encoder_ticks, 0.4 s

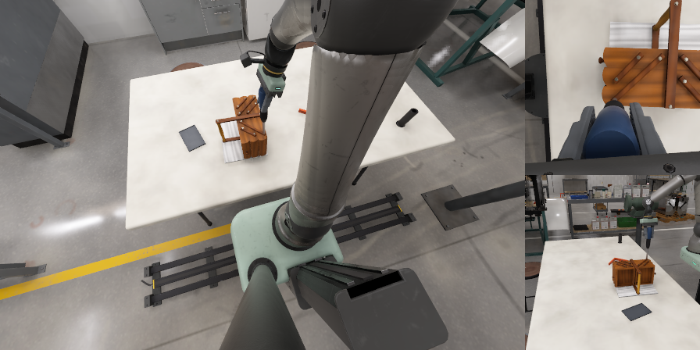R joints -3 9 -12 116 20 59 67, 446 2 329, -1 26 -96, 100 5 0, 34. Torso joints 564. Base. Camera -11 134 792, 39 -11 -91, -28 -96 0
2017,2155,1916,3373,2274,2718,2811,34,564,0,0,2048

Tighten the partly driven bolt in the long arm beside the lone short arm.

2021,2160,1922,3358,2260,2745,2760,24,564,0,0,2048
